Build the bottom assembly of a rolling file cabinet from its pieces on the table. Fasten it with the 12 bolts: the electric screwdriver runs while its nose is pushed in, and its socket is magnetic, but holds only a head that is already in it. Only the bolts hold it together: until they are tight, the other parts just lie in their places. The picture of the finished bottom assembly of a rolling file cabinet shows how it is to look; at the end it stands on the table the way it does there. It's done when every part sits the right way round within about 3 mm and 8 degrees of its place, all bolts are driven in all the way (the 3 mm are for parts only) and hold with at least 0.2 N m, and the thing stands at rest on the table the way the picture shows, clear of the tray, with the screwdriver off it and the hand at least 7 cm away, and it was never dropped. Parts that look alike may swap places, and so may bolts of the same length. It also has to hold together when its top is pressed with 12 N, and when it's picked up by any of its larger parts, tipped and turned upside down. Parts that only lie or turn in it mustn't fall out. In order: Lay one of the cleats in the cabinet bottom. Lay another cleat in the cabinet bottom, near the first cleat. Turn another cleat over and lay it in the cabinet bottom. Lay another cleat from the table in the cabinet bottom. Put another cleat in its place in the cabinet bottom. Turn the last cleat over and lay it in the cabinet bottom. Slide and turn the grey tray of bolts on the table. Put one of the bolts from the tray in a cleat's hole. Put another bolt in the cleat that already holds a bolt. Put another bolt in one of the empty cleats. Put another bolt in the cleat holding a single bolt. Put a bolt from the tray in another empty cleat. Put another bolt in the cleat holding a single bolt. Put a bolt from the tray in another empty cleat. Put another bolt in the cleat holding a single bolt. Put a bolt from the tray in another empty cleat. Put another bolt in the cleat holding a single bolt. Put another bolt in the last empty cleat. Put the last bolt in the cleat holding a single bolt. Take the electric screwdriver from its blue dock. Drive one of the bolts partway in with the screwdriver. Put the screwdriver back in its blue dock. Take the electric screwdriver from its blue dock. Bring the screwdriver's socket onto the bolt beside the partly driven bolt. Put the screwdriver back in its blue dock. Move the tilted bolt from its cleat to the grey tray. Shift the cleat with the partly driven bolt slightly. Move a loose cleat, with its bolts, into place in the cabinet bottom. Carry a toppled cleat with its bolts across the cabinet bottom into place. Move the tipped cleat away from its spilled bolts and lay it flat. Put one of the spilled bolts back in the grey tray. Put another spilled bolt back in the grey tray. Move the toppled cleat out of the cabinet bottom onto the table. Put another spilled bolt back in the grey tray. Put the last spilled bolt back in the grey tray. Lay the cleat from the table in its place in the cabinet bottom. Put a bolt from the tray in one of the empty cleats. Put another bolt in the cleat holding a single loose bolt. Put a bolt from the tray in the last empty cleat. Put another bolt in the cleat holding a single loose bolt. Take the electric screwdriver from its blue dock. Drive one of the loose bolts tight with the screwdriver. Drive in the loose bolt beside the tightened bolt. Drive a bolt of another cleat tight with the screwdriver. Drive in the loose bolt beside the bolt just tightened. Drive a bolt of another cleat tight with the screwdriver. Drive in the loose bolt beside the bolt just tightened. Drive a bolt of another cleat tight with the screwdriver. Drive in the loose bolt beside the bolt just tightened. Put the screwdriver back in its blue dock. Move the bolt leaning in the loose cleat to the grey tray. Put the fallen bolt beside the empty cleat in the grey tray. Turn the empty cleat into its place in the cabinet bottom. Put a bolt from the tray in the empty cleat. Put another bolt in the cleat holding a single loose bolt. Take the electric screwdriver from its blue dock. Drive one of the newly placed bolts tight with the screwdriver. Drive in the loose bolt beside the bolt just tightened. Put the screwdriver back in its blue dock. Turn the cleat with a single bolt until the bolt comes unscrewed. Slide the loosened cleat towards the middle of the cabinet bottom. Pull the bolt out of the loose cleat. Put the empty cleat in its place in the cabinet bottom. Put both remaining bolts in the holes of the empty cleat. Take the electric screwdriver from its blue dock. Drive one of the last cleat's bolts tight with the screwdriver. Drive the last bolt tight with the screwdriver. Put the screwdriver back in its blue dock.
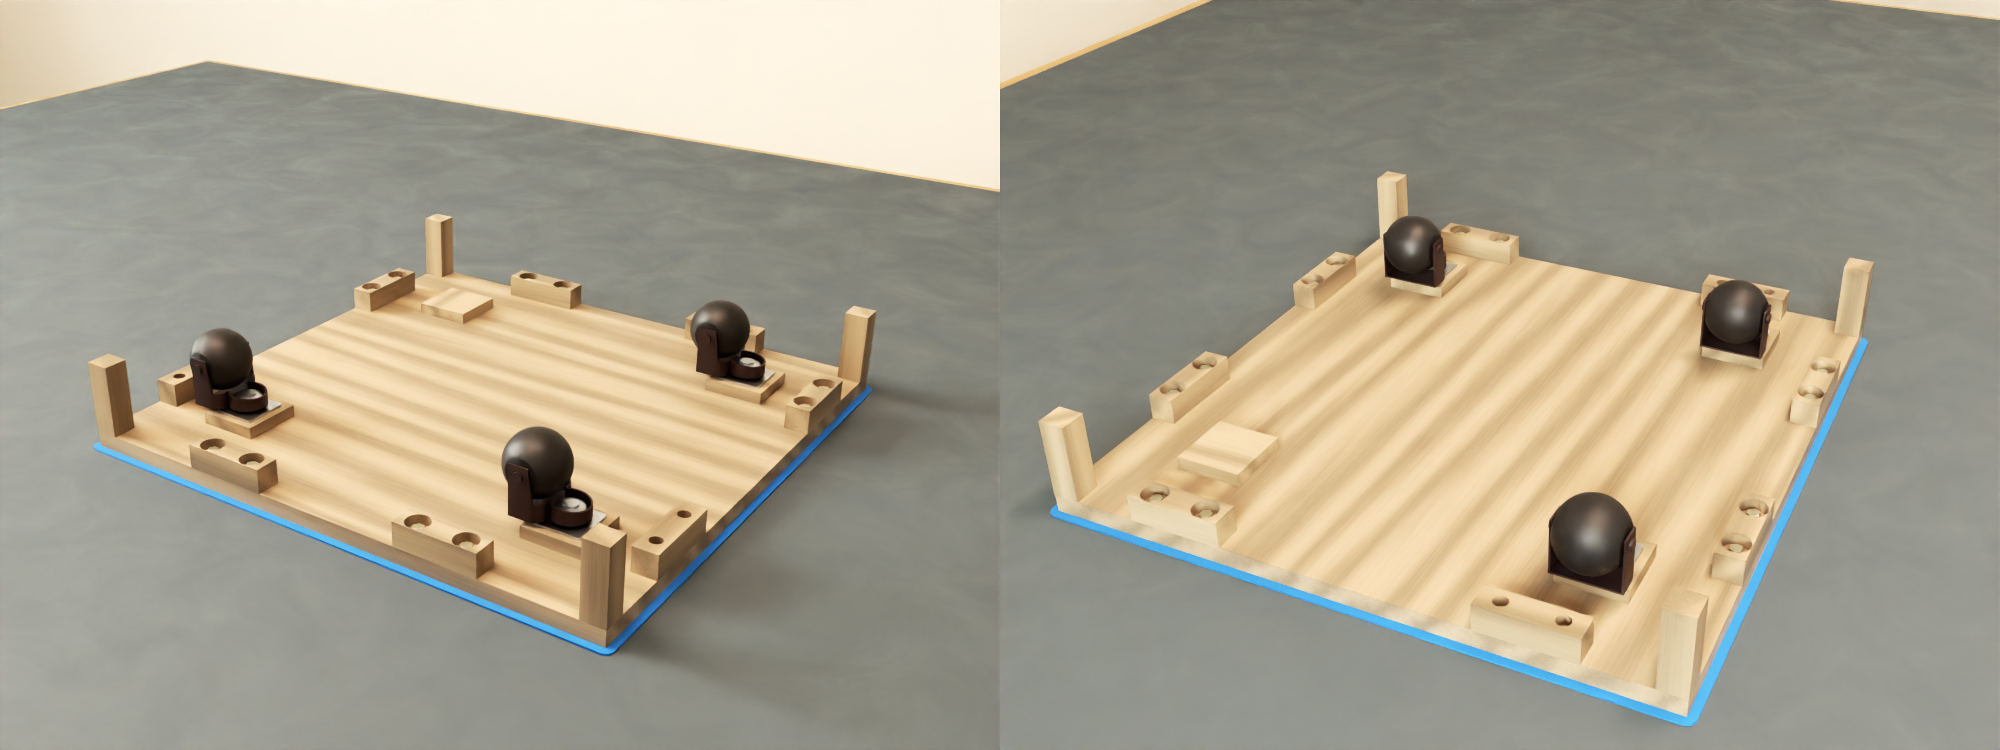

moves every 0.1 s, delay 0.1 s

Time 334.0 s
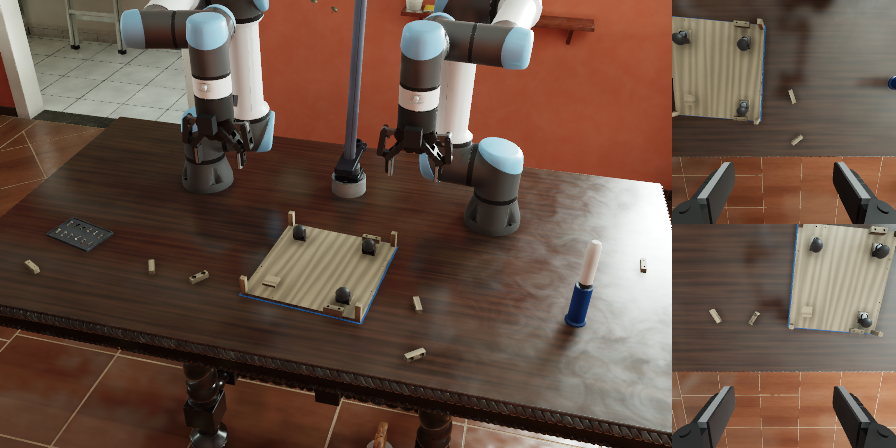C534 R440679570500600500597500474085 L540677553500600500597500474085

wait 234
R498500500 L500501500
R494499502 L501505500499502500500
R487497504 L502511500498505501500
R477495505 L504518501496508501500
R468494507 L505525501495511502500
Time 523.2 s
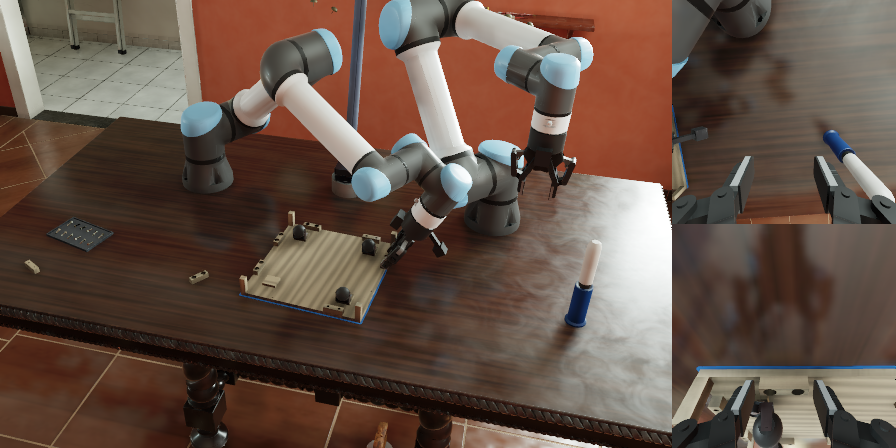C534 R534759597453587517466500406055 L612701579500600500594500466055

R496475500500502500500
R490469499500503499500
R482469498500504499507
R471475496500505499500
R462484495500506498500
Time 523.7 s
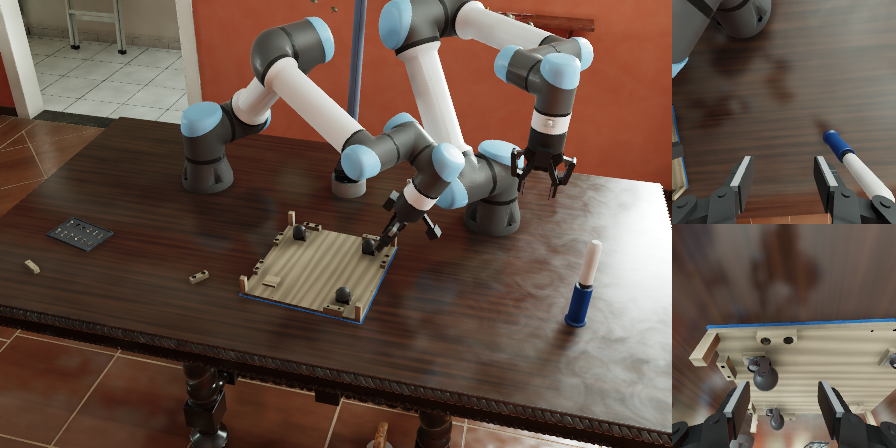C534 R526745596456588519460500408061 L612701579500600500594500466055

R454492495499506498500
R449496495499506499500
R447499495499506499500
R447500494499506498500
R446500495499506498500
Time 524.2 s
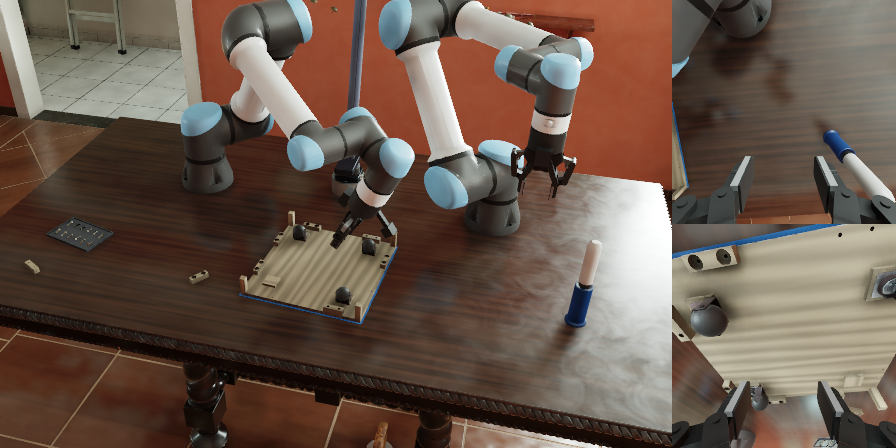C534 R502742594461589522451500413062 L612701579500600500594501466055

R446499495499506499500
R446498494499506499500
R445499494499506499500
R446499494499505499500
R446500494498505499500
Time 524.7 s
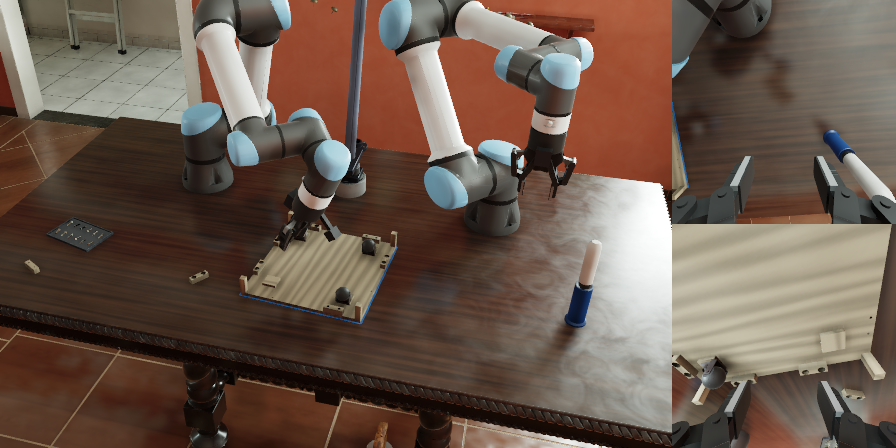C534 R469742591467591525440501420062 L612701579500600500594501466055

R446500494498506499500
R447500495499506499500
R448499493499506499500
R449499492498506499500
R448501493498506500500
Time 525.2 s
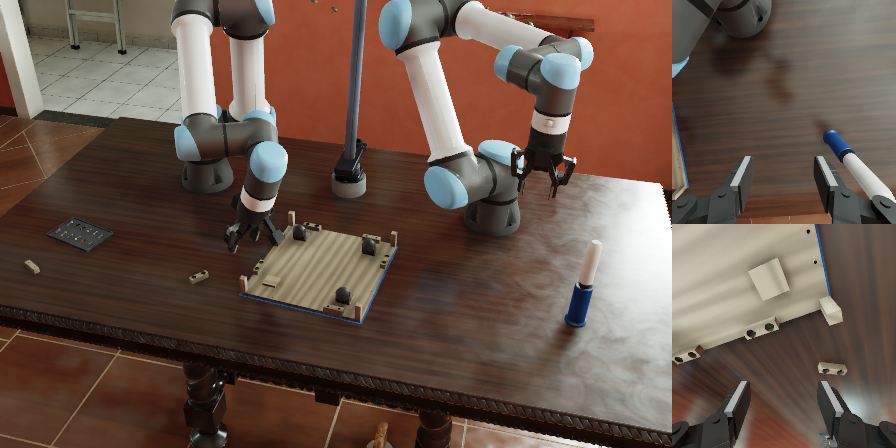C534 R440742587473593526431501427062 L612701579500600500594501466055

R450505494499505500500
R457512494499505499500
R465519495498505499500
R476527497498505500500
R487529498499504500500
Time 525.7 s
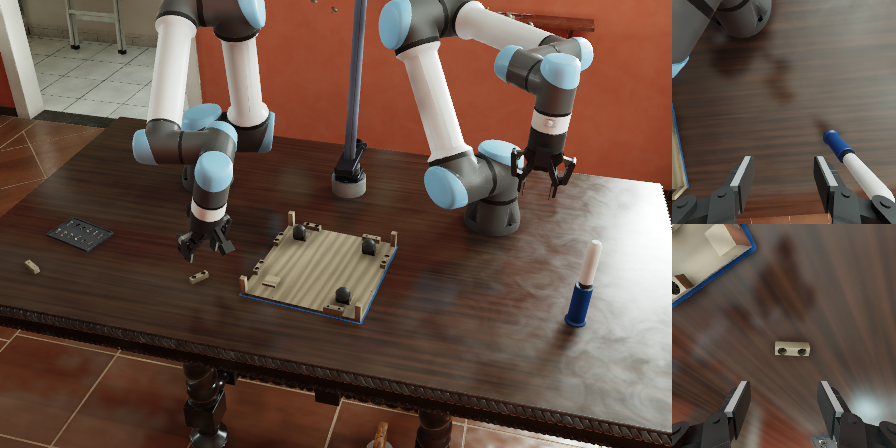C534 R419750585478594526424500435062 L612701579500600500594500466055

R494524499499503500500
R498516500
R500507500
hold
hold
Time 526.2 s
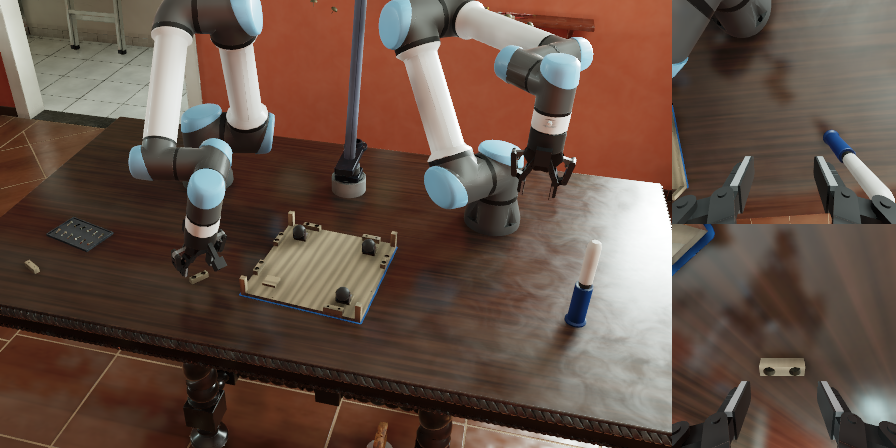C534 R417758585478594526423500437062 L612701579500600500594500466055

hold
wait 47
R500503500
R500506501
R501508501
R501509501
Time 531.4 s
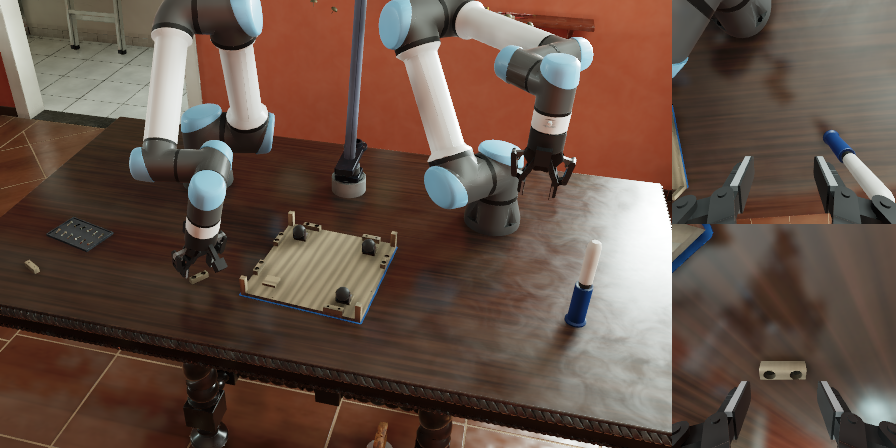C534 R418760585478594526423500437062 L612701579500600500594500466055

R500510501
R500509500
R500506500
R500503500
hold
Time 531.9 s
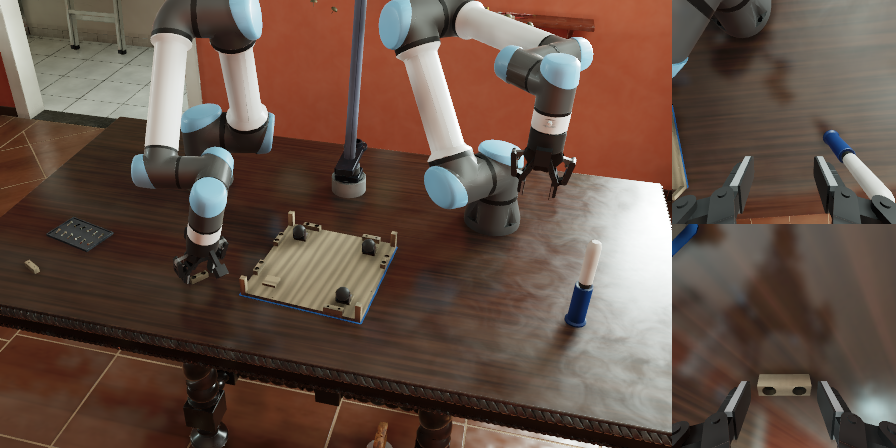C534 R418764585478594526423500437062 L612701579500600500594500466055

hold
R500500500500500500472
hold
hold
hold
hold
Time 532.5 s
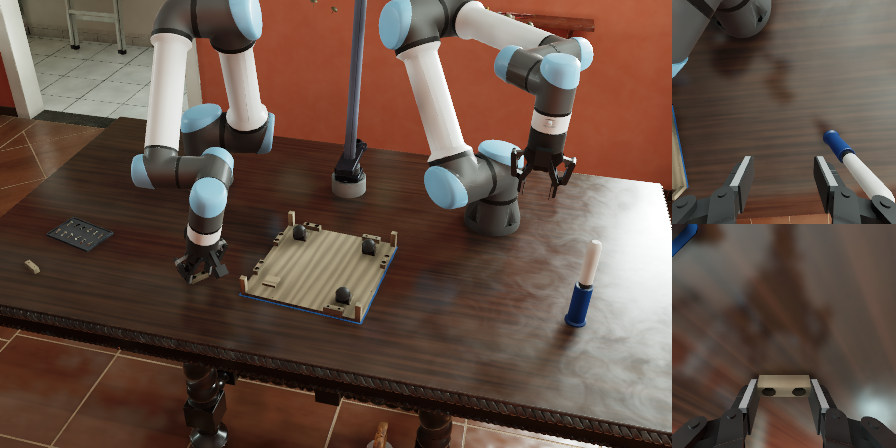C534 R418764585478594526423500437045 L612701579500600500594500466055

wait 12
R500497500
R501494501
R505490503500499500500
R511488505500498500500
R522486508500497500500
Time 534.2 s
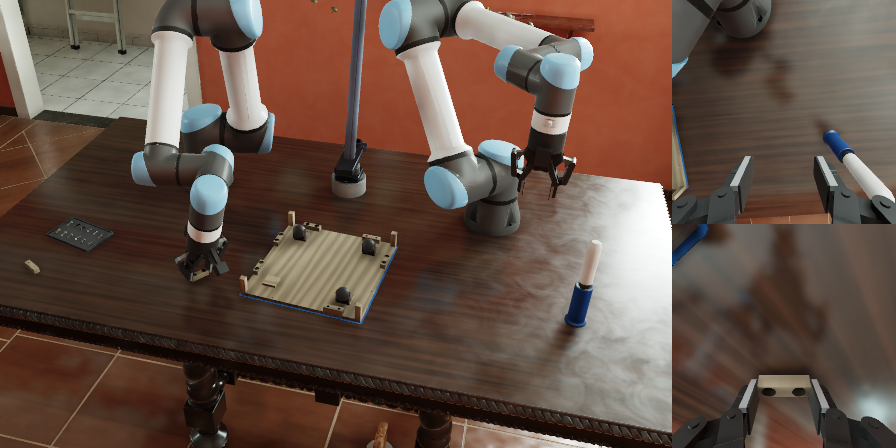C534 R419760586478594526423500436045 L612701579500600500594500466055

R532487512500496500500
R540488515500494500500
R546490517501493500500
R550490517501493500500
R551491516500493499500
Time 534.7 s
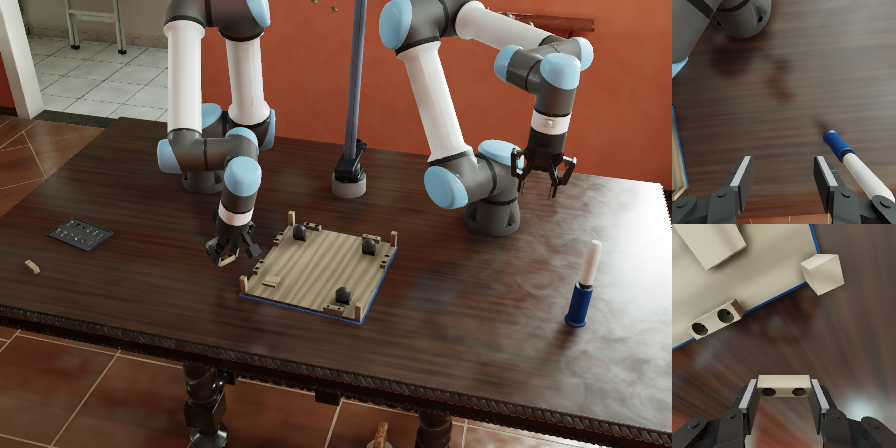C534 R440754593475594523430499428045 L612701579500600501594500466055

R552492513500493499500
R552494510501493499500
R552496505501494500500
R552498499500494499500
R552499492500493499500
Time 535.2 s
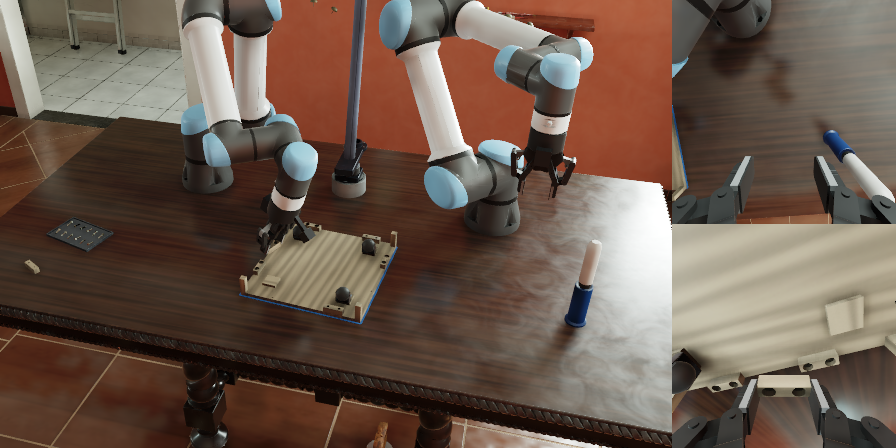C534 R468750598472594520440499420045 L612701579500600501594500466055

R551501487500493499500
R548503480500493499500
R547505474500493499500
R545507470500493500500
R543508469500493500500
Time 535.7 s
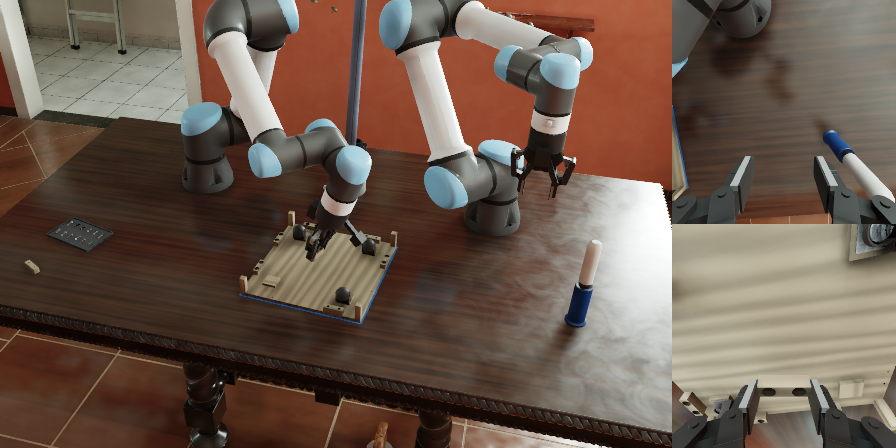C534 R492751590470594517450500413045 L612701579500600500594500466055

R542509467500493499500
R541509467500493499500
R536508471500493500500
R530507475499495500500
R521505482499497499500
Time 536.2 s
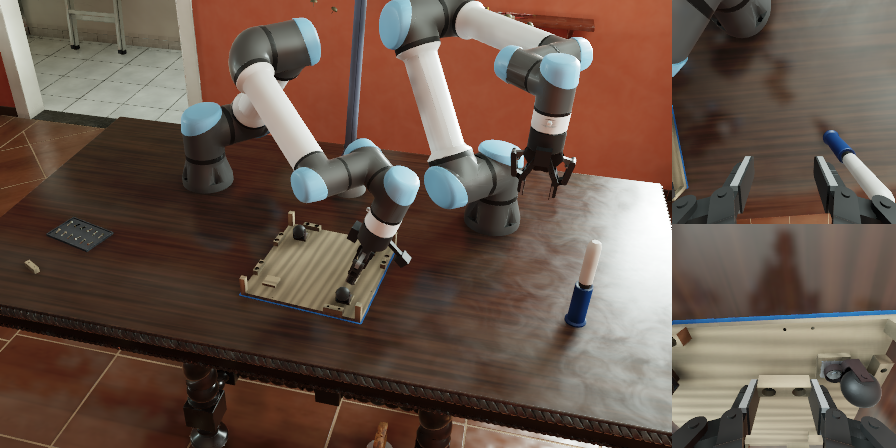C534 R516756572468594513463500407045 L612701579500600500594500466055

R513503488500497499500
R506501494
hold
hold
hold
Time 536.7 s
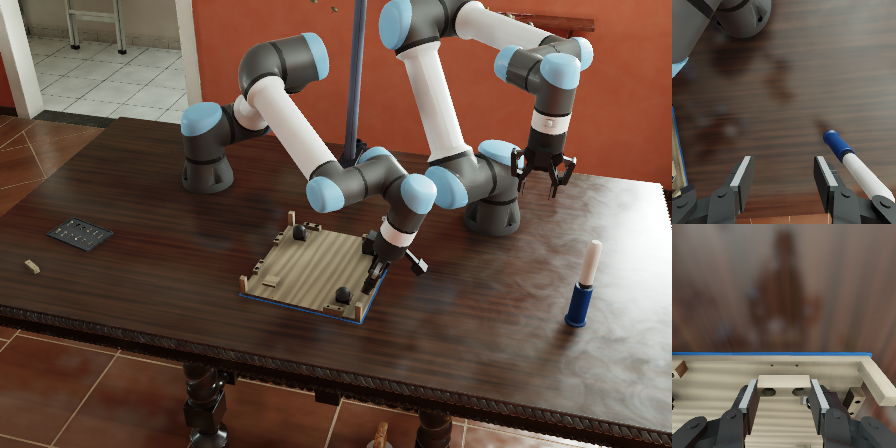C534 R521757568468594512466500406045 L612701579500600500594500466055

hold
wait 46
R500502500
R500504500
R500505500
R500505500499500500500
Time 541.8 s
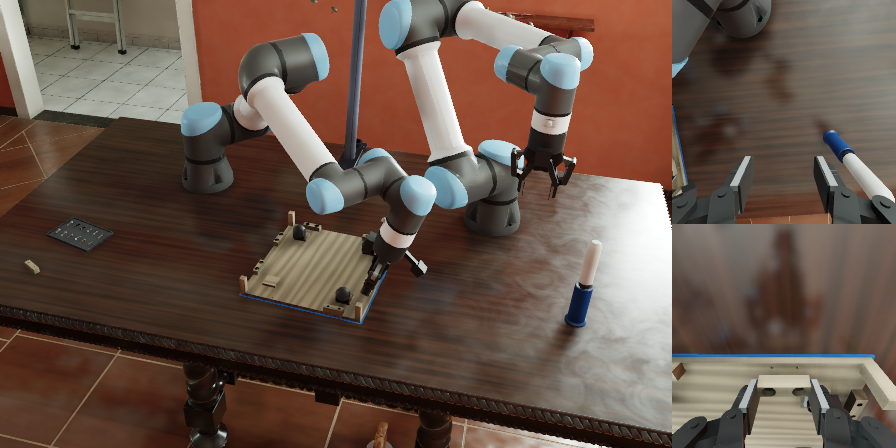C534 R521758568468594512466500406045 L612701579500600500594500466055

R500506500
R501506500
R500506500
R500506500
hold
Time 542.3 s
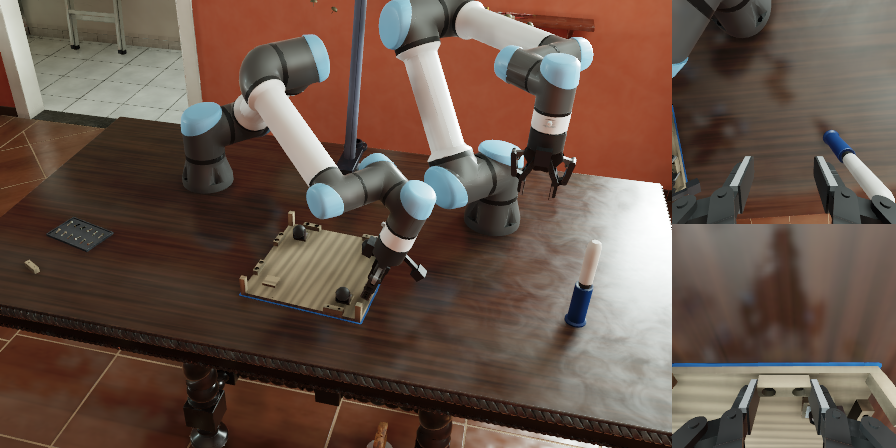C534 R521761568468594511466500406046 L612701579500600500594500466055

R500500500
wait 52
R500500500500500500515
R500500500500500500509
hold
hold
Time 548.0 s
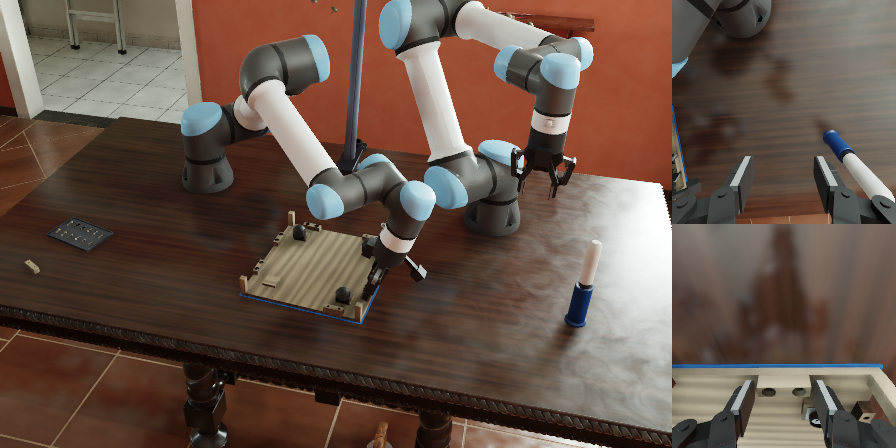C534 R521761568468594511466500406054 L612701579500600500594500466055

hold
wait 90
R500497500
R500493500
R498486500
R495480500500499500500
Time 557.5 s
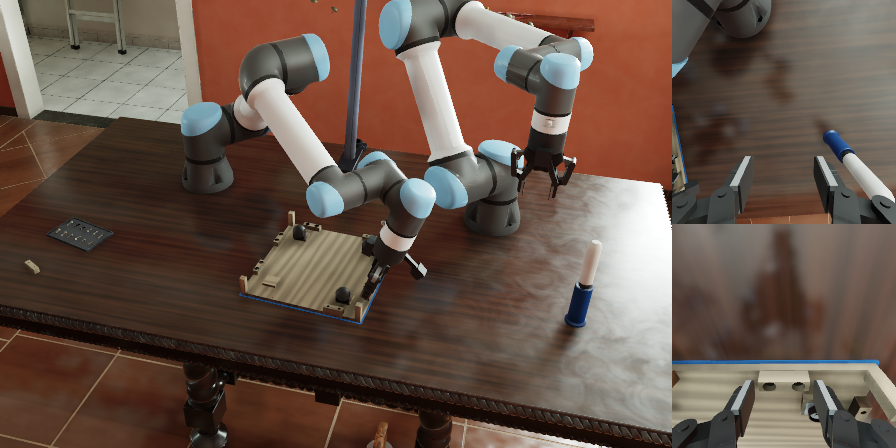C534 R521758568468594511466500406055 L612701579500600500594500466055

R490473501501497501500
R484469502501495501507
R476472503500494501500
R468479504500493502500
R458488505501493502500
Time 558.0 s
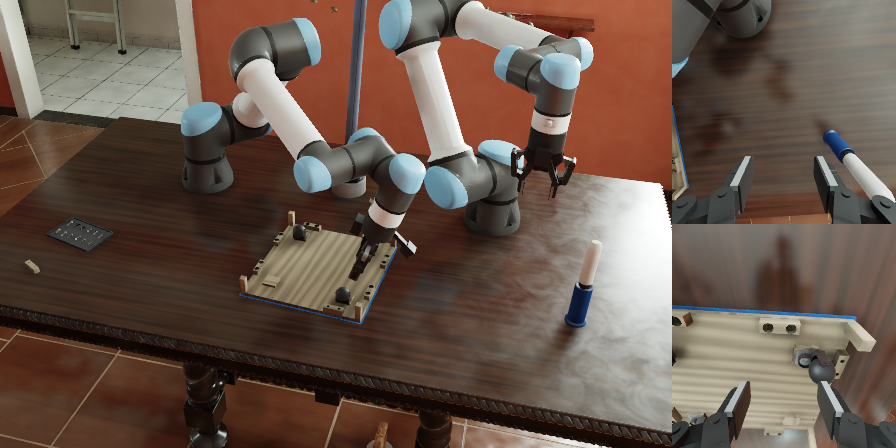C534 R510744569465593508475499403062 L612701579500600500594500466055

R451494507501493502500
R448499508500492502500
R448500508500492502500
R447499508500492502500
R447498507500492502500
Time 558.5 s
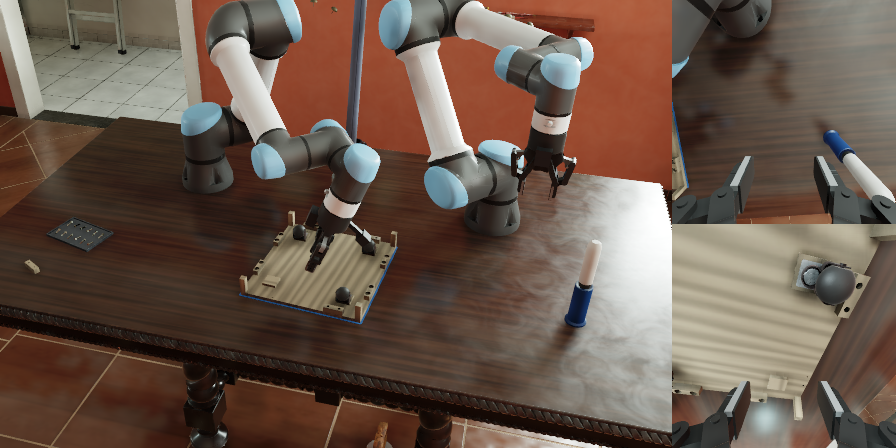C534 R482743573462592504489500401062 L612701579500600500594501466055

R447498507500492502500
R447499508500493502500
R448499508500493502500
R447500508500492502500
R446500509500492502500
